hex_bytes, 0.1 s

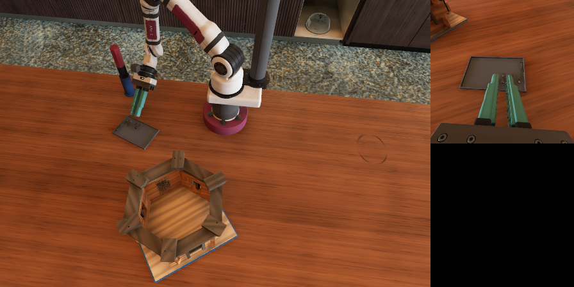R -295 886 691, -30 58 -76, -89 13 45, 12. Camera 936, 0 85 53, 100 0 0

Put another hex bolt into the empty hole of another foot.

7FD805806800800800D9B
